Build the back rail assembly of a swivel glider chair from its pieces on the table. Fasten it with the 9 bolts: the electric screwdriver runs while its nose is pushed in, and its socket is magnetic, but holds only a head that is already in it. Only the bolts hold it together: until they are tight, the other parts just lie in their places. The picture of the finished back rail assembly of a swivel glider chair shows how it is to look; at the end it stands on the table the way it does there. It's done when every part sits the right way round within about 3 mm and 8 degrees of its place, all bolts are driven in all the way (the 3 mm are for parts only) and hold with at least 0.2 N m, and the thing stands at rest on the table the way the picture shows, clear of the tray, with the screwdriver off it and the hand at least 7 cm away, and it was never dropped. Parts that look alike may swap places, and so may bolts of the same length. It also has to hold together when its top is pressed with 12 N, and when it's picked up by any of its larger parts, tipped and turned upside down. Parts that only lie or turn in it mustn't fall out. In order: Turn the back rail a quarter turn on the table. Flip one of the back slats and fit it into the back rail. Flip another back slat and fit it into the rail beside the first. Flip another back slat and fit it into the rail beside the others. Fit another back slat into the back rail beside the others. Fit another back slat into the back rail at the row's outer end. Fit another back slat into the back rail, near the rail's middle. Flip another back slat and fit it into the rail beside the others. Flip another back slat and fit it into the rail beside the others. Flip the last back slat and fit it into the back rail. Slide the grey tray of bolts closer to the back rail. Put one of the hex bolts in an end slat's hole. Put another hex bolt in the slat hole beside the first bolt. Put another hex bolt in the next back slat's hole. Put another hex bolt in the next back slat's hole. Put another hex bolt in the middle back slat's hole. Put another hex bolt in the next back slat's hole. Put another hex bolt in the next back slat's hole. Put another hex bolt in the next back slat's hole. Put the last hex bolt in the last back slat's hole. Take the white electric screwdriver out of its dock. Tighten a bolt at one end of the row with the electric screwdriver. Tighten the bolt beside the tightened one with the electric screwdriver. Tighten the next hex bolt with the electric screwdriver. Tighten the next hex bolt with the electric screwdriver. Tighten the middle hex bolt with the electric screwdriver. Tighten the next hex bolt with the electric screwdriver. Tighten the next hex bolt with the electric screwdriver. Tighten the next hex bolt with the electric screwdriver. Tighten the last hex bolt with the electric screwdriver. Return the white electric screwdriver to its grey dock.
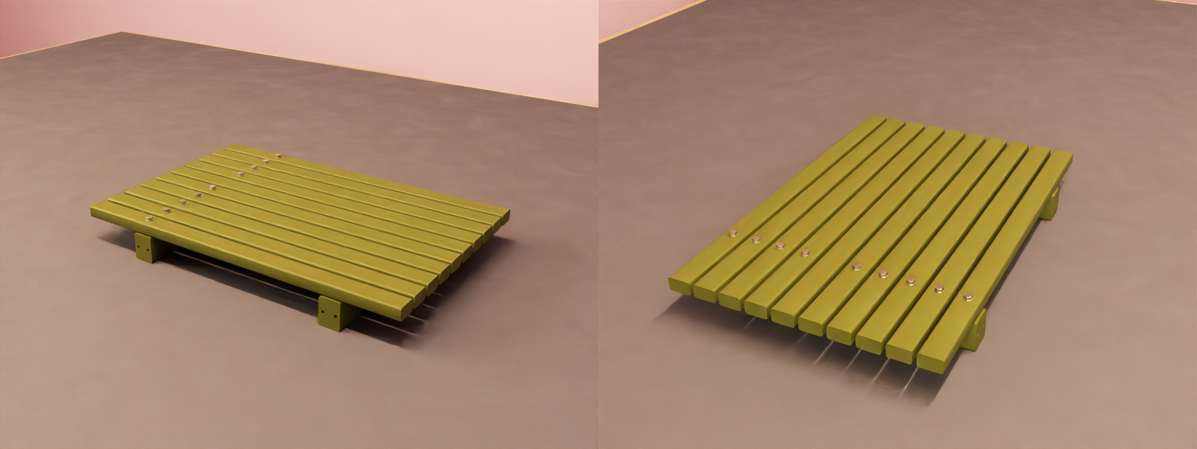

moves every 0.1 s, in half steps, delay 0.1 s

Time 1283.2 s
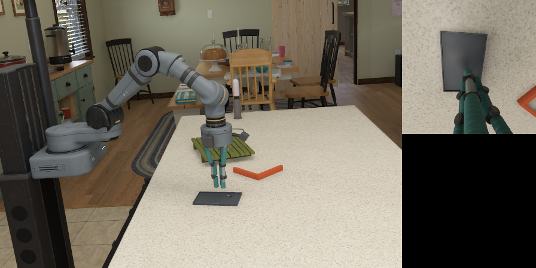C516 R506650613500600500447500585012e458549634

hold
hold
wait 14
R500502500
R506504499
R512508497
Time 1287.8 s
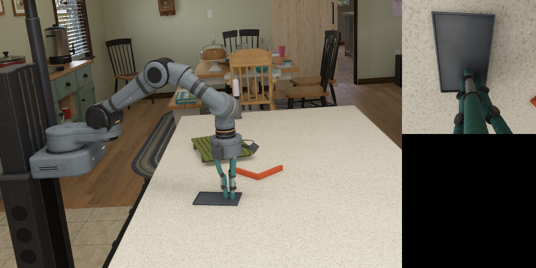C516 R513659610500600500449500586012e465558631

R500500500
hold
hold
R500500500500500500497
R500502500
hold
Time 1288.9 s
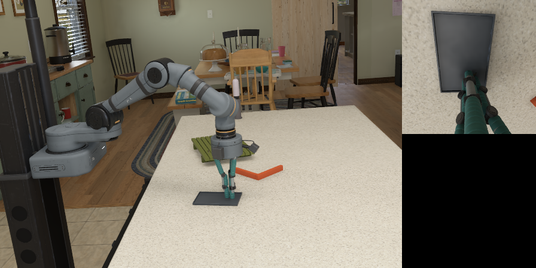C516 R513659610500600500449500586005e465558631

hold
hold
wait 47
R500494500
R500482500
R499464503502498499500
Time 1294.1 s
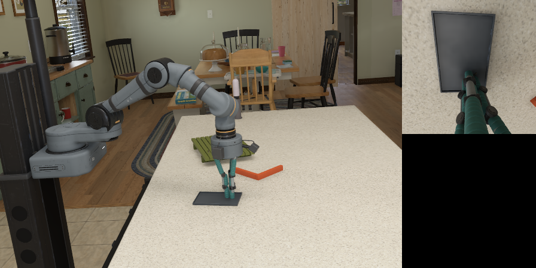C516 R513658610500600500449500586005e465557631

R498450510504494498500
R495446524508484494500
R494450537514474492500
R493464551519466490500
R492480562524460485500
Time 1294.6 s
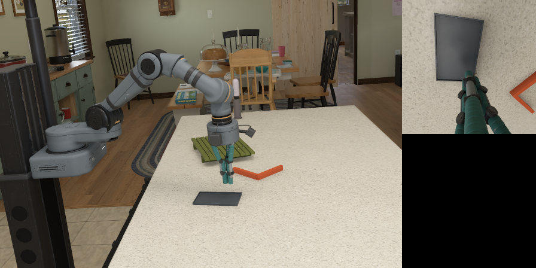C516 R512645616505600508436497577005e458548632

R492488569524456481500
R492488569526454478500
R493486570525454476500
R493486570523456473500
R493488570522458471500
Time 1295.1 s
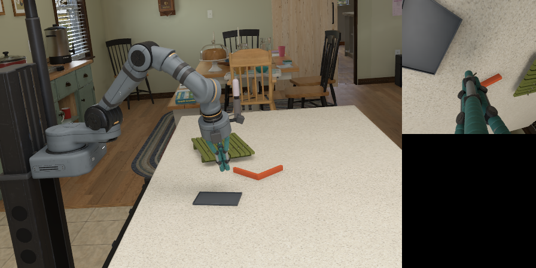C516 R510641635515593533410499543005e452542632

R491488571522458469500
R490490569520458465500
R490490567519460464500
R488492568518462462500
R486494569518464460500
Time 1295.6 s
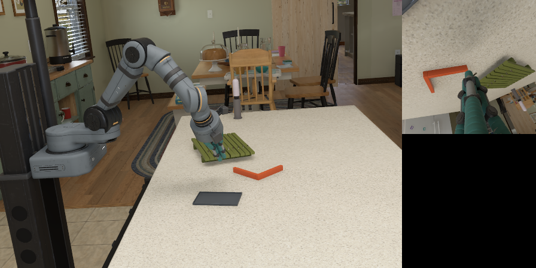C516 R508638654525579557403525508005e450541631

R487494571515466459500
R485496572514468457500
R482498571515470454500
R483498568515472453500
R482500566512474451500
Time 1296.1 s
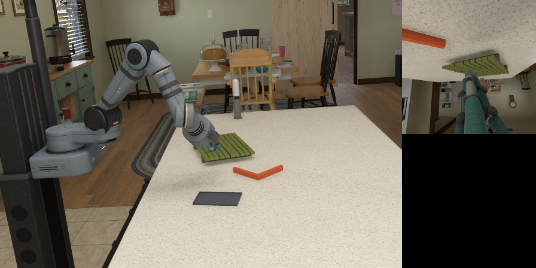C516 R503637673533557575423562487005e453544630

R481500567511476450500
R483500568511478450500
R485502567510482448500
R487504566510484448500
R487508562509486450500
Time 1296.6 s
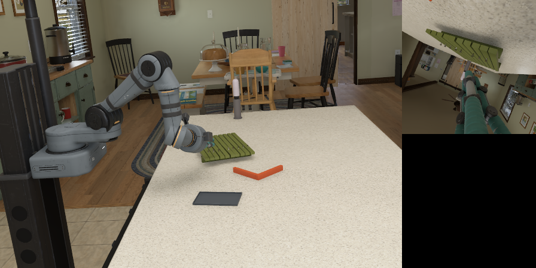C516 R499637692539531587463592483005e465558631

R488514549506490458500
R490522537506494467500
R490524524504496479500
R496522510
R497514503
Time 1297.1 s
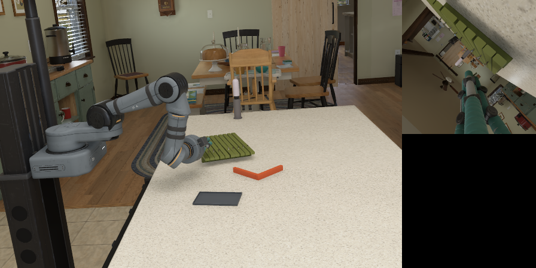C516 R496642703540514591493599488005e473574633

hold
hold
hold
hold
R500500500499500498500
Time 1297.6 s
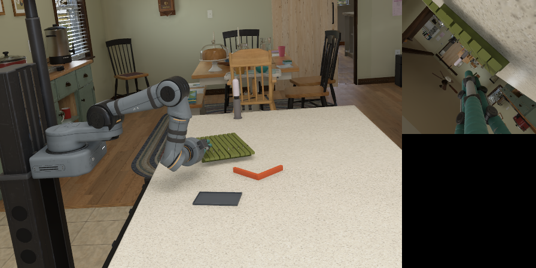C516 R496643703539514591493599487005e473574633

hold
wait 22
R498502501
R496504502
R491508504
R485510506
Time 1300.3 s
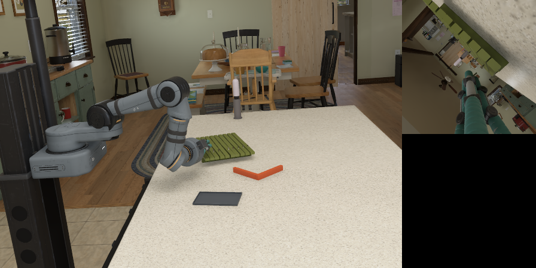C516 R496644703540514591494599487005e473575633

R484512509
R484512509
R487514505
R493512503
R496510502
